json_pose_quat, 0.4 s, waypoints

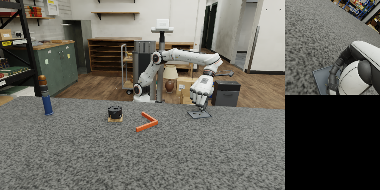R 589 411 30, 3 -2 -100, 86 -51 4, 0, tips 24 57 155, 26 74 157, 9 63 94, -14 60 84, -30 57 76. Base. Camera 1559 175 487, -93 -10 -36, -11 99 1
{"arm": {"position": [0.589, 0.411, 0.030], "rotation": [0.016, 0.867, 0.497, 0.009], "gripper": 0.000, "thumb": [0.024, 0.057, 0.155], "index": [0.026, 0.074, 0.157], "middle": [0.009, 0.063, 0.094], "ring": [-0.014, 0.060, 0.084], "little": [-0.030, 0.057, 0.076]}, "base": [0.000, 0.000, 0.000]}

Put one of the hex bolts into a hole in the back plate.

{"arm": {"position": [0.592, 0.400, 0.034], "rotation": [0.016, 0.867, 0.498, 0.011], "thumb": [0.025, 0.060, 0.153], "index": [0.027, 0.072, 0.156], "middle": [0.009, 0.062, 0.095]}}
